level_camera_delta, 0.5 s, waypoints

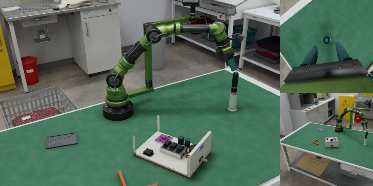R 443 643 1513, 38 92 4, 10 0 -100, 60. Camera 905, -2 46 89, 100 4 0

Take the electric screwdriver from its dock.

R521543500498500511491
